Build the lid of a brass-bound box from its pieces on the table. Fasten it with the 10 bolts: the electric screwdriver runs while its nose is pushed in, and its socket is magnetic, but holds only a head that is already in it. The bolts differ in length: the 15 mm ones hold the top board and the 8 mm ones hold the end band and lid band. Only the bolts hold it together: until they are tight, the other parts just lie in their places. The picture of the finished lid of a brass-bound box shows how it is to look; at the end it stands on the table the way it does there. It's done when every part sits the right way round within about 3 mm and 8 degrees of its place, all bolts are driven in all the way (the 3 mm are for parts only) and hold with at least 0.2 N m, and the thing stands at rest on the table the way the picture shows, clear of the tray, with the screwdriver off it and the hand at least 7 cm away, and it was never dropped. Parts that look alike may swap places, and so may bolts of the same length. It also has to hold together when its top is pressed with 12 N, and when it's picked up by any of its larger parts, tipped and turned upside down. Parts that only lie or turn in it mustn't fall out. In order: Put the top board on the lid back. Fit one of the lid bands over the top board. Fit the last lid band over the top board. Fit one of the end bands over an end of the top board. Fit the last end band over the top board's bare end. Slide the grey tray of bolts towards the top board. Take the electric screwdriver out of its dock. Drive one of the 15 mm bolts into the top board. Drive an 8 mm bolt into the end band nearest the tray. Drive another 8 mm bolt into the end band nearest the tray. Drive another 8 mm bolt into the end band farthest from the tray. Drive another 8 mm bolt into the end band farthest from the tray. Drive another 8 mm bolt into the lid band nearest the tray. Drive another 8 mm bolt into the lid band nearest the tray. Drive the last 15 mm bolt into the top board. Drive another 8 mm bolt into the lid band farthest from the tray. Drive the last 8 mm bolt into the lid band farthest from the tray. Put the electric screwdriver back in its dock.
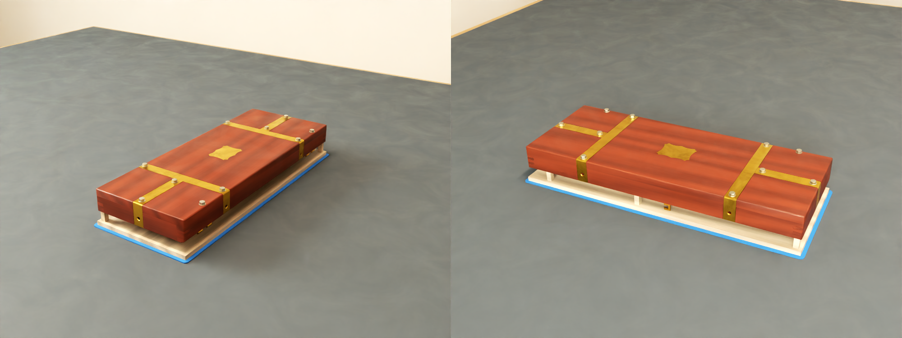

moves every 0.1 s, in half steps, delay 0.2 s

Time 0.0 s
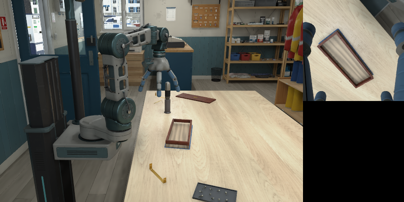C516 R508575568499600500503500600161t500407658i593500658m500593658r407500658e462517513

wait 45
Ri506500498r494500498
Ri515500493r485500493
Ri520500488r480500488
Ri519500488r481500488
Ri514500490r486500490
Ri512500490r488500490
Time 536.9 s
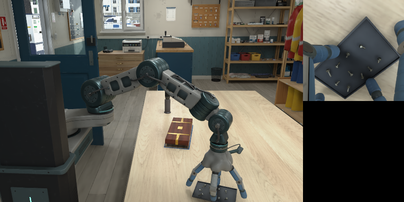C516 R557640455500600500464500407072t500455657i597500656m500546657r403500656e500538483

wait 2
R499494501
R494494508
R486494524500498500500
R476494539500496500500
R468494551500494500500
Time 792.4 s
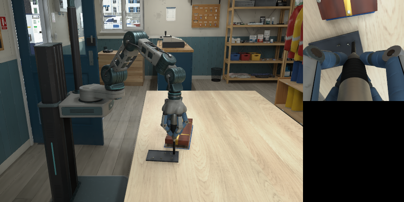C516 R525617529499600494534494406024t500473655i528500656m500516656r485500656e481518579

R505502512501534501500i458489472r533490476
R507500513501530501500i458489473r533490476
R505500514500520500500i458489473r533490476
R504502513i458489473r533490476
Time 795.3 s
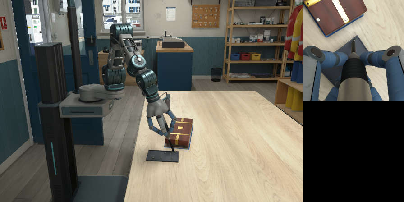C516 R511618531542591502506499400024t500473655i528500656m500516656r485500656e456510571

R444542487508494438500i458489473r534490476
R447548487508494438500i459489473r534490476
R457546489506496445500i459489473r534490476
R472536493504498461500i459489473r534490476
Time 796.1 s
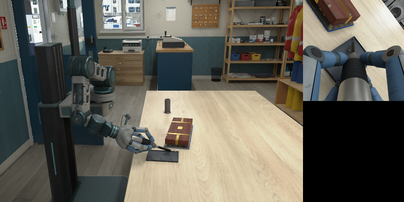C516 R495632527589543512513501401024t500473655i528500656m500516656r485500656e422544533

Ri459489473r534490476
Ri459489473r534490476
Ri459489473r534490476
Ri459489473r534490476
Ri459489473r534490476
Ri459489473r534490476
Ri459489473r534490476
Ri459489473r534490476
Ri459489473r534490475
Ri459489473r534490475
Ri459489473r534490475
Ri459489473r534490475
Ri459489473r534490475
Ri459489473r534490475
Ri459489473r534490475
Ri459489473r534490475
Ri459489473r534490475
Ri459489473r534490475
Ri459489473r534490475
Ri459489473r534490475
Ri459489473r534490475
Ri459489473r534490475
Ri459489473r534490475
Ri459489473r534490475
Ri459489473r534490475
Ri459489473r534490475
Ri459489473r534490475
Ri459489473r534490475
Ri459489473r534490475
R504500502i459489473r534490475
R514504503i459489473r534490475
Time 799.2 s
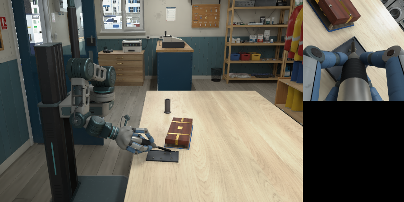C516 R495633527589543512513501401024t500473655i528500656m500516656r485500656e422543533

R520506506i459489473r534490475
R518506505i459489473r534490475
R513504502i459489473r534490475
R510502502i459489473r534490475
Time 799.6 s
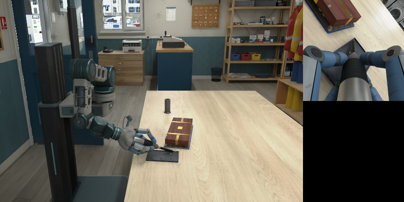C516 R499634528589543512513501401024t500473655i528500656m500516656r485500656e425545533

R510500502i459489473r534490475
R508500503i459489473r534490475
R508500503i459489473r534490475
R506502503i459489473m499468477r534490475
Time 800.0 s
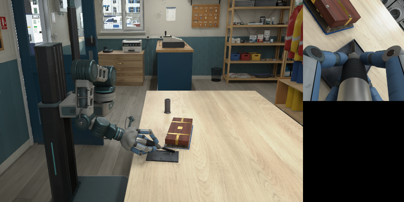C516 R501634529590543513513501401024t500473655i528500656m500516656r485500656e427546533

R506502503i459489473m499469477r534490475
R506502503i459489473m499469477r534490475
R508502503504502502500i459489473m499469477r534490475
R507504504513504505500i459489473m499469478r534490475
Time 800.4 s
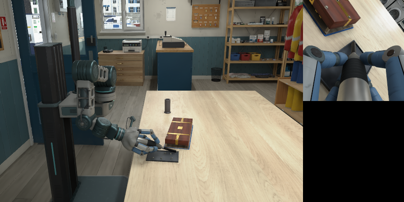C516 R502635529590542512513501401024t500473655i528500656m500516656r485500656e428546533

R506504503521508508500i459489473m499469478r534490475
R504502504528512510500i459489473m499469478r534490475
R504502504532514508500i459489473m499469478r534490475
R504502504534514510500i459489473m499469478r534490475
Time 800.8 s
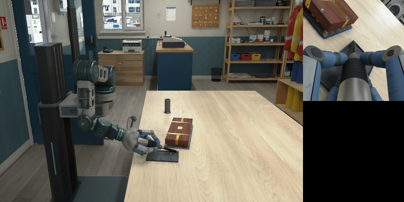C516 R502635529590543512506515401024t500473655i528500656m500516656r485500656e428546533

R504502504534514510500i459489473m499469478r534490475
R505502506534514510500i459489473m499469478r534490475
R505502506535514508500i459489473m499469478r534490475
R505502506535514508500i459489473m499469478r534490475
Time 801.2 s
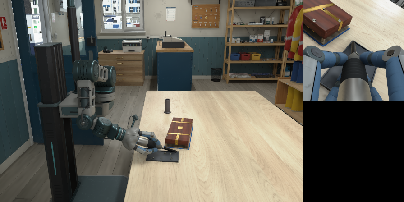C516 R502635529589544513495538408024t500473655i528500656m500516656r485500656e428545533

R505502506534514510500i459489473m499469478r534490475
R503500506534514510500i459489473m499469478r534490475
R503502506535514508500i459489473m499469478r534490475
R503502506535514508500i459489473m499469478r534490475
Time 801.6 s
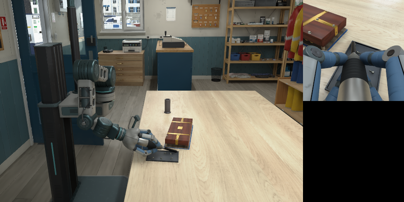C516 R502635530588544514483559421024t500473655i528500656m500516656r485500656e429545532

R504502504534514510500i459489473m499469478r534490475
R504502504535514511500i459489473m499469478r534490475
R503502506535514511500i459489473m499469478r534490475
R503500506534514510500i459489473m499469478r534490475
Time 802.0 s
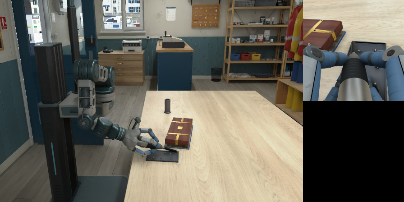C516 R502635530588545516472576441024t500473655i528500656m500516656r485500656e429545532

R503500506527510508500i459489473m499469478r534490475
R504502504514506506500i459489473m499469478r534490475
R504502504497498503500i459489473m499469478r534490475
R504500502482490501500i459489473m499469478r534490475
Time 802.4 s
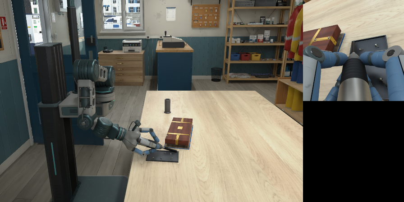C516 R502635531588545517465584458024t500473655i528500656m500516656r485500656e429545532

R504500502470484498500i459489473m499469478r534490475
R504500502466482496500i459489473m499469478r534490475
R504500502466484496500t500527485i459489473m499469478r534490475
R506500500466484496500i459489473m499469478r534490475
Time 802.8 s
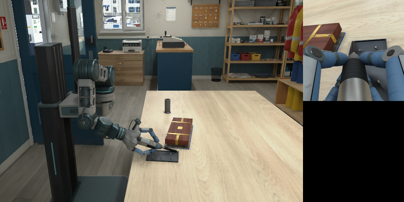C516 R502635530588545516472576441024t500473655i528500656m500516656r485500656e429545532

R504500499466482496500i459489474m499469478r534490475
R504500499466482496500i459489474m499469478r534490475
R503500500466484496500i459489473m499469477r534490474
R504500502465484494500i459489473m499469477r534490474
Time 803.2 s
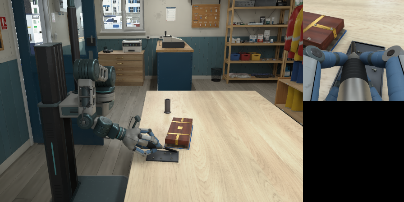C516 R502635530588545515483559421024t500473655i528500656m500516656r485500656e429545533

R506500500465484494500i459489474m499469478r534490475
R506500500466482496500i459489474m499469478r534490475
R506498500466482496500i459489474m499469478r534490475
R504498502468484495500i459489474m499469478r534490475
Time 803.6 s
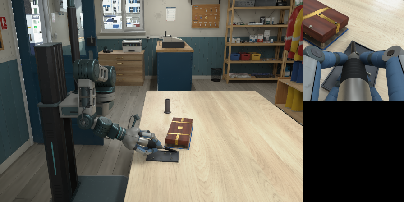C516 R502635529589544513495539408024t500473655i528500656m500516656r485500656e429545533

R504500502466484493500i459489474m499469478r534490475
R504498502465484494500i459489474m499469478r534490475
R504498502469486496500i459489474m499469478r534490475
R504496502475488496500i459489473m499469478r534490474
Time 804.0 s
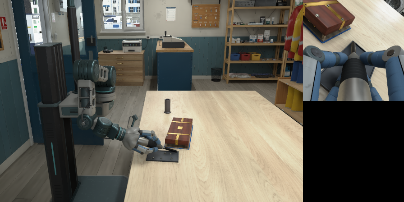C516 R502635529589543512507515401024t500473655i528500656m500516656r485500656e429545533

R503498500482490498500i459489473m499469478r534490474
Ri460489474m499469478r534490475
R504498502497498500500i459489474m499469478r534490475
Ri459489474m499469478r534490475
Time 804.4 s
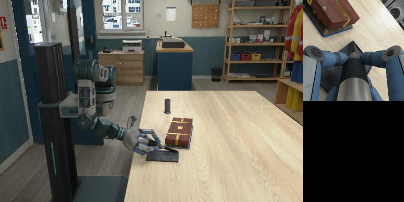C516 R503634529589543512513501401024t500473655i528500656m500516656r485500656e429545533

Ri460489473m499469478r534490474
Ri460489473m499469478r534490474
Ri460489474m499469478r534490475
Ri460489474m499469478r534490475
Ri460489474m499469478r534490475
R499498501i460489473m499469478r534490474
R494496500i460489473m499469478r534490474
R486492499i460489474m499469478r535490474
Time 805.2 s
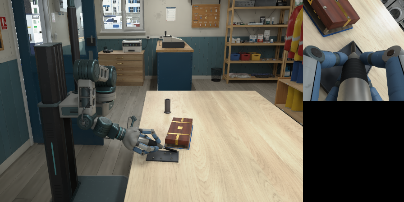C516 R503634529589543512513501401024t500473655i528500656m500516656r485500656e429545533

R476490498i460489474m499469478r535490474
R469490493i460489474m499469478r535490474
R468492492i460489474m499469478r535490474
R477494496i460489474m499469478r535490474
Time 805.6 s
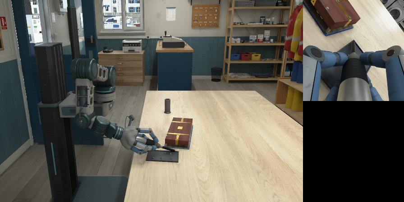C516 R498633528590543512513501401024t500473655i528500656m500516656r485500656e425544533

R490496498i460489474m499469478r535490474
Ri460489474m499469478r535490474
Ri460489474m499469478r535490474
Ri460489474m499469478r535490474
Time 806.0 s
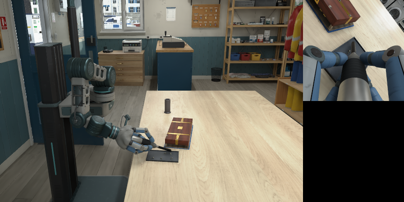C516 R495632528590543512513501401024t500473655i528500656m500516656r485500656e422543533

Ri460489474m499469478r535490474
Ri460489474m499469478r535490474
Ri460489474m499469478r535490474
Ri460489474m499469478r535490474
Ri460489474m499469478r535490474
Ri460489474m499469478r535490474
Ri460489474m499469478r535490474
Ri460489474m499469478r535490474
Ri460489474m499469478r535490474
Ri460489474m499469478r535490474
Ri460489474m499469478r535490474
Ri460489474m499469478r535490474
Ri460489474m499469478r535490474
Ri460489474m499469478r535490474
Ri460489474m499469478r535490474
Ri460489474m499469478r535490474
Ri460489474m499469478r535490474
Ri460489474m498469478r535490474
Ri460489474m498469478r535490474
Ri460489474m498469478r535490474
Ri460489474m498469478r535490474
Ri460489474m498469478r535490474
Ri460489474m498469478r535490474
Ri460489474m498469478r535490474
Ri460489474m498469478r535490474
Ri460489474m498469478r535490474
Ri460489474m498469478r535490474
Ri460489474m498469478r535490474
Ri460489474m498469478r535490474
Ri460489474m498469478r535490474
Ri460489474m498469478r535490474
Ri460489474m498469478r535490474
Ri460489474m498469478r535490474
Ri460489474m498469478r535490474
Ri460489474m498469478r535490474
Ri460489474m498469478r535490474
Ri460489474m498469478r535490474
Ri460489474m498469478r535490474
Ri460489474m498469478r535490474
Ri460489474m498469478r535490474
Ri460489474m498469478r535490474
Ri460489474m498469478r535490474
Ri460489474m498469478r535490474
Ri460489474m498469478r535490474
Ri460489474m498469478r535490474
R500494500i460489474m498469478r535490474
R507470502498500513500i460489474m498469478r535490474
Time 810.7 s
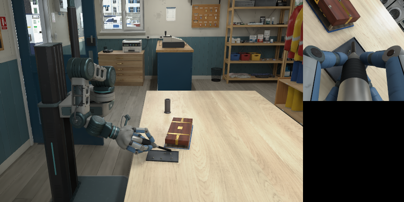C516 R496632528590543512513501401024t500473655i528500656m500516656r485500656e423543533

R514440503496500525500i460489474m498469478r535490474
R522416509493498537500i460489474m498469478r535490474
R526408514491498544500i460489474m498469478r535490474
R533416527490496542500i460489474m498469478r535490473
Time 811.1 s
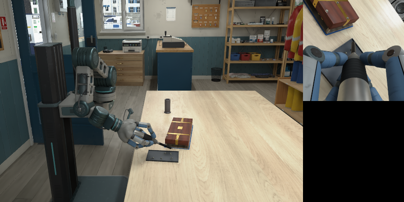C516 R498622528582557511513500401024t500473655i528500656m500516656r485500656e431525544

R539434545490494536500i460489474m498469478r535490473
R543456564489490529500i460489474m498469478r535490474
R545472581491488525500i460489474m498469478r535490474
R544478588489486524500i460489474m498469478r535490473
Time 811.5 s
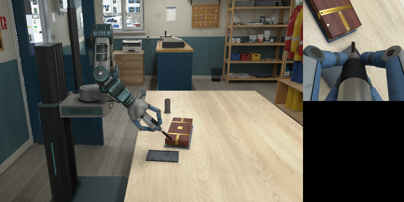C516 R505609537563577509518497402024t500473655i528500656m500516656r485500656e446506571

R542480589489486524500i460489474m498469478r535490473
R542482589491486522500i460489474m498469478r535490473
R545484592491486522500i460489474m498469478r535490473
R549484594489486521500i460489474m498469478r535490473
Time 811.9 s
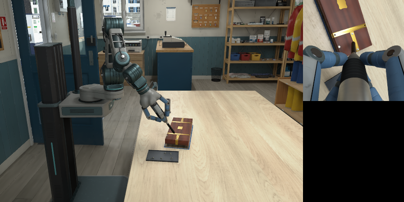C516 R514606556548587509529494404024t500473655i528500656m500516656r485500656e454501593

R550484595489486521500i460489474m498469478r535490473
R549484594491486522500i460489474m498469478r535490473
R548486595491486522500i460489474m498469478r535490473
R550488598491486522500i460489474m498469478r535490473
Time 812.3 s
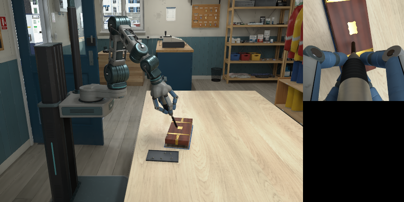C516 R523604576533594506540492408024t500473655i528500656m500516656r485500656e458500610

R550492601491488522500i460489474m498469478r535490473
R549494599489488521500i460489474m498469478r535490473
R549494599489486521500i460489474m498469478r535490473
R546494596489486521500i460489474m498469478r535490473
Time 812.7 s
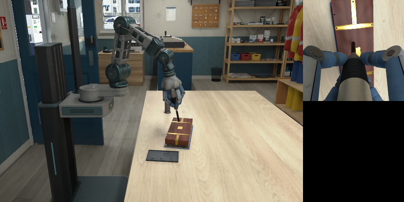C516 R533602597517599501549493413024t500473655i528500656m500516656r485500656e466501621

R543494591491488519500i460489474m498469478r535490473
R533494573494490514500i460489474m498469478r535490473
R522496550495494510500i460489474m498469478r535490473
R510496523498496504500i460489474m498469478r535490473
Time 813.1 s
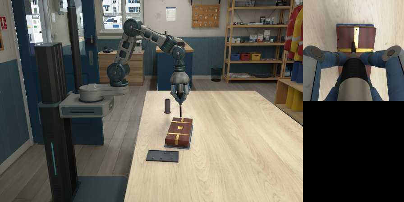C516 R542602616503600496558495419024t500473655i528500656m500516656r485500656e476504630

R504498507i460489474m498469478r535490473
Ri460489474m498469478r535490473
Ri460489474m498469478r535490473
Ri460489474m498469478r535490473
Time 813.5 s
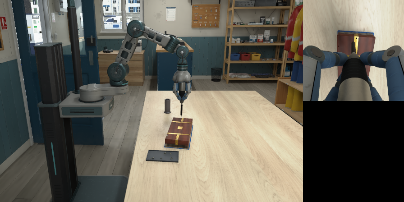C516 R543602619501600495559495420024t500473655i528500656m500516656r485500656e478505632

Ri460489474m498469478r535490473
Ri460489474m498469478r535490473
Ri460489474m498469478r535490473
Ri460489474m498469478r535490473
Ri460489474m498469478r535490473
Ri460489474m498469478r535490473
Ri460489474m498469478r535490473
Ri460489474m498469478r535490473
Ri460489474m498469478r535490473
Ri460489474m498469478r535490473
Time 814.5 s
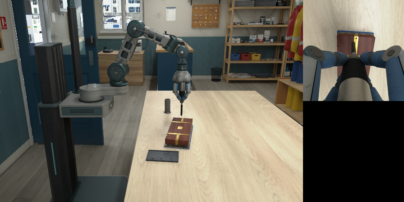C516 R543602619501600495559495420024t500473655i528500656m500516656r485500656e478505632

Ri460489474m498469478r535490473
Ri460489474m498469478r535490473
Ri460489474m498469478r535490473
Ri460489474m498469478r535490473
Ri460489474m498469478r535490473
Ri460489474m498469478r535490473
Ri460489474m498469478r535490473
Ri460489474m498469478r535490473
Ri460489474m498469478r535490473
Ri460489474m498469478r535490473
Ri460489474m498469478r535490473
Ri460489474m498469478r535490473
R504500504i460489474m498469478r535490473
R510504507i460489474m498469478r535490473
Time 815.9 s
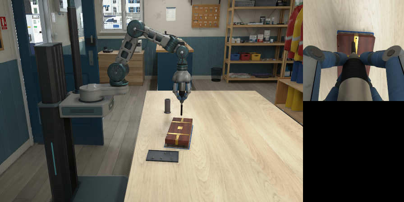C516 R543602619501600495559495420024t500473655i528500656m500516656r485500656e478505632

R512506510i460489474m498469478r535490473
R510506507i460489474m498469478r535490473
R506502503i460489474m498469478r535490473
R503502500i460489474m498469478r535490473
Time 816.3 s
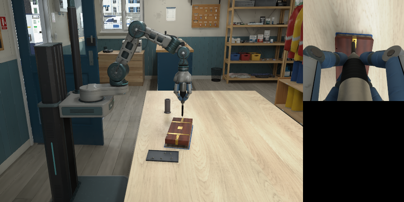C516 R545603620501600495559495420024t500473655i528500656m500516656r485500656e480506632

R500504500i460489474m498469478r535490473
R499504499i460489474m498469478r535490473
R499504499i460489474m498469478r535490473
R500502500i460489474m498469478r535490473
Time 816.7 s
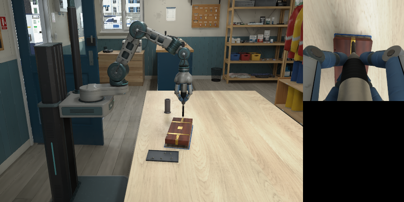C516 R546604621501600495559495420024t500473655i528500656m500516656r485500656e481506632

R500502500i460489474m498469478r535490473
R500502500i460489474m498469478r535490473
R500502500i460489474m498469478r535490473
Ri460489474m498469478r535490473
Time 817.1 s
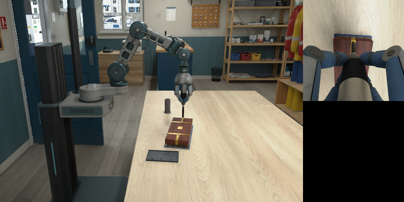C516 R546606620501600495559495420024t500473655i528500656m500516656r485500656e482507632

Ri460489474m498469478r535490473
Ri460489474m498469478r535490473
Ri460489474m498469478r535490473
Ri460489474m498469478r535490473
Ri460489474m498469478r535490473
Ri460489474m498469478r535490473
Ri460489474m498469478r535490473
R500500500i460489474m498469478r535490473
R501502501i460489474m498469478r535490473
R500504503i460489474m498469478r535490473
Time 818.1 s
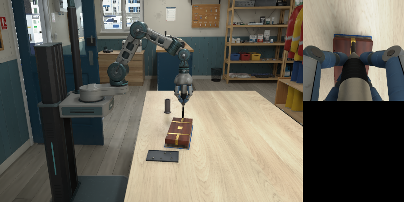C516 R546606620501600495559495420024t500473655i528500656m500516656r485500656e482507632

R499506501i460489474m498469478r535490473
R497506500i460489474m498469478r535490473
Ri460489474m498469478r535490473
R499506499i460489474m498469478r535490473
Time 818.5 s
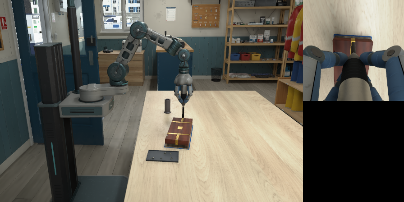C516 R546606621501600495559495420024t500473655i528500656m500516656r485500656e482507632

Ri460489474m498469478r535490473
R500506497i460489474m498469478r535490473
Ri460489474m498469478r535490473
R500506500i460489474m498469478r535490473
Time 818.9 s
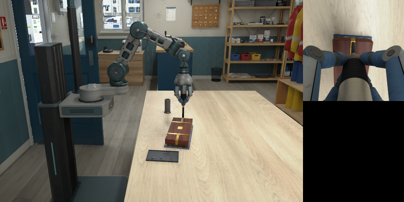C516 R546607620501600495559495420024t500473655i528500656m500516656r485500656e482507632

Ri460489474m498469478r535490473
R501506501i460489474m498469478r535490473
R500506503i460489474m498469478r535490473
R498506504i460489474m498469478r535490473
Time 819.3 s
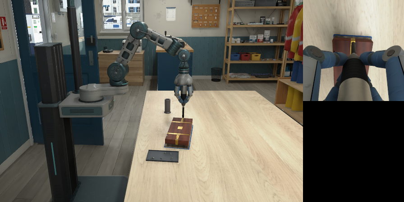C516 R546607620501600495559495420024t500473655i528500656m500516656r485500656e482507632

R497506503i460489474m497469478r535490473
R496506501i460489474m497469478r535490473
R496508498i460489474m497469478r535490473
R497506497i460489474m497469478r535490473
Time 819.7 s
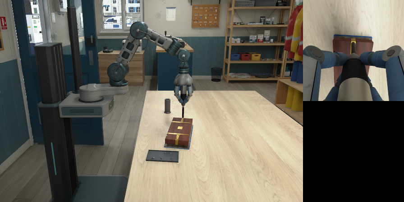C516 R546607621501600495559495420024t500473655i528500656m500516656r485500656e482507632

R500506497i460489474m497469478r535490473
Ri460489474m497469478r535490473
R503508497i460489474m497469478r535490473
R503506500i460489474m497469478r535490473
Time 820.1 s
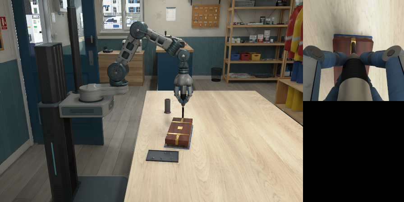C516 R545607620501600495559495420024t500473655i528500656m500516656r485500656e482507632

R504506502i460489474m497469478r535490473
R501506501i460489474m497469478r535490473
R499508501i460489474m497469478r535490473
Ri460489474m497469478r535490473
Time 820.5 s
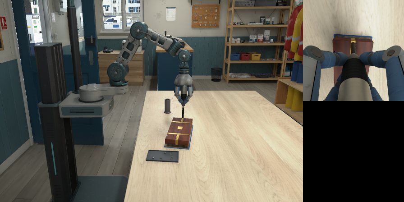C516 R546607620501600495559496420024t500473655i528500656m500516656r485500656e483507632

Ri460489474m497469478r535490473
Ri460489474m497469478r535490473
Ri460489474m497469478r535490473
Ri460489474m497469478r535490473
